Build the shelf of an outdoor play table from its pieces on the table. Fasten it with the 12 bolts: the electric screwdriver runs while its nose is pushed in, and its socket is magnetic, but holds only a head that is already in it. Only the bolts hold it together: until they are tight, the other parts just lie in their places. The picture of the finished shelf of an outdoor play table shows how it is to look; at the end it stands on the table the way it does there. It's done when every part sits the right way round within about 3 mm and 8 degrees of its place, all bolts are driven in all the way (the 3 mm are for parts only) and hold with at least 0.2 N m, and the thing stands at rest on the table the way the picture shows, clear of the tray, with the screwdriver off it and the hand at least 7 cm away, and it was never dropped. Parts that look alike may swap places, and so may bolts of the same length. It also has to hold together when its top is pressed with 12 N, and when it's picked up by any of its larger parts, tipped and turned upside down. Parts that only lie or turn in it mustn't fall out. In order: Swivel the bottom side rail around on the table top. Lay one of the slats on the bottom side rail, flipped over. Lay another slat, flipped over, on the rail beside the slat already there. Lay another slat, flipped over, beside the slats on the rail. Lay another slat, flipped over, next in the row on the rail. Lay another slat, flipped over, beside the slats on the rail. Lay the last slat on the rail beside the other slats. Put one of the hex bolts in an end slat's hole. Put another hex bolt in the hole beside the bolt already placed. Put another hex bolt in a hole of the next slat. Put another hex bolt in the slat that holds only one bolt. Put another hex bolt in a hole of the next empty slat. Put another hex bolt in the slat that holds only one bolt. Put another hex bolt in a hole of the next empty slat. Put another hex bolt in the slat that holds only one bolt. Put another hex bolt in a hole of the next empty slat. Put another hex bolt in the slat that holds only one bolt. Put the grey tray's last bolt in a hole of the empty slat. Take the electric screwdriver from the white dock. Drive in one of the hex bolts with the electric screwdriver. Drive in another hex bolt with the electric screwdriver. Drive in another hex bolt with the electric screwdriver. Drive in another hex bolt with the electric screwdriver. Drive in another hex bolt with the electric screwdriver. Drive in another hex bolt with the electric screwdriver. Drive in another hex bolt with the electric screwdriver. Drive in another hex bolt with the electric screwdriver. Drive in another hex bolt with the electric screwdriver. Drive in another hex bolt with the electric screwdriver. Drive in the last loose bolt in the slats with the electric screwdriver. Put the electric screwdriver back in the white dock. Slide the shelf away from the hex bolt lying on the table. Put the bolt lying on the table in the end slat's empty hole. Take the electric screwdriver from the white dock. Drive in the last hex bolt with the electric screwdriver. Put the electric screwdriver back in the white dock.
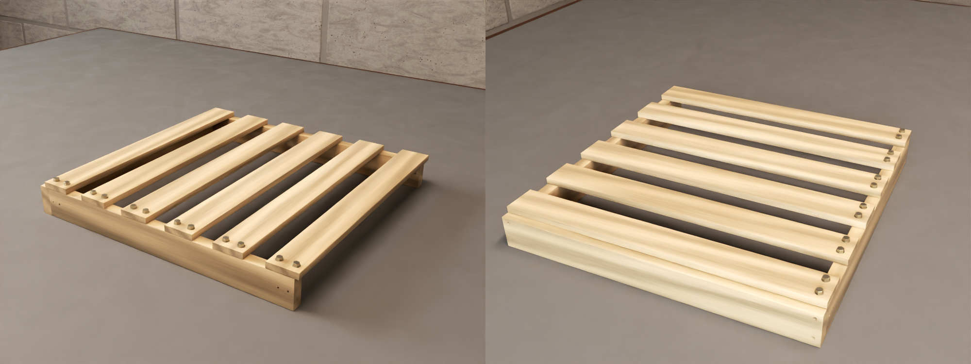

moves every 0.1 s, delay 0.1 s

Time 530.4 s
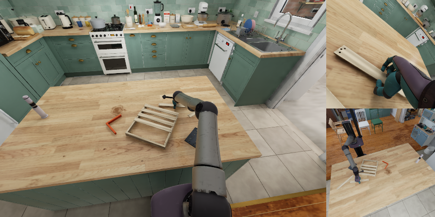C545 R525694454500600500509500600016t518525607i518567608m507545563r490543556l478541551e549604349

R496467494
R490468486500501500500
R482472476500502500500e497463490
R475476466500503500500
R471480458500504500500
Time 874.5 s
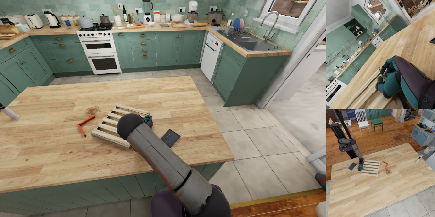C545 R464678407457513589590498544002t518535606i518559608m506544574r490540566l479539559e470592321

R502496501495494497500
R502494501491488494500
R503493502486482490500
R504492503483478486500
R505493503482475483500
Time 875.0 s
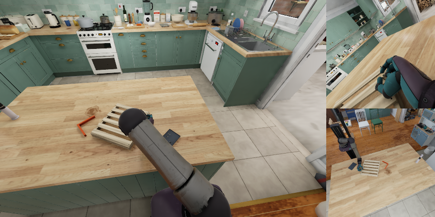C545 R464676408445528579581497558004t518533606i518561608m506544574r490540566l479539560e473585321

R504494503482473482500
R503494503484472481500
R503494504486472479500
R502495504488471478500
R501495504490470477500
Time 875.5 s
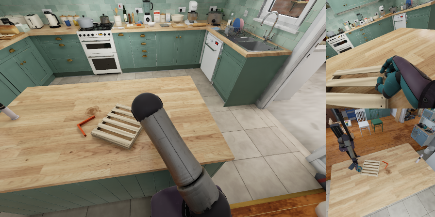C545 R464675408433564537546496589004t518533606i518561608m506544574r490540566l479539560e489567323

R501496503492470477500
R500496503495470478500
R500496503497470479500
R500496503499470480500
R500497502501472481500
